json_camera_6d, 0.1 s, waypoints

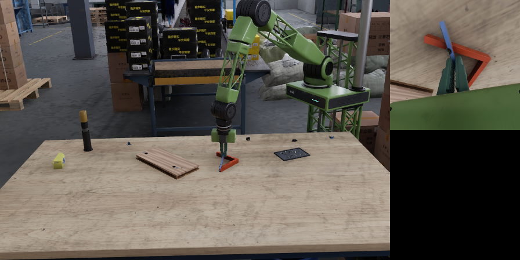R 139 131 1915, 3 93 37, 98 4 -18, 6. Base. Camera 845, -3 -93 -37
{"arm": {"position": [0.139, 0.131, 1.915], "rotation": [0.178, -0.369, 0.912, 0.983, 0.036, -0.178], "gripper": 0.006}, "base": [0.000, 0.000, 0.000]}

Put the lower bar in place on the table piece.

{"arm": {"position": [0.130, 0.115, 1.909], "rotation": [0.189, -0.372, 0.909, 0.981, 0.035, -0.189], "gripper": 0.000}, "base": [0.000, 0.000, 0.000]}
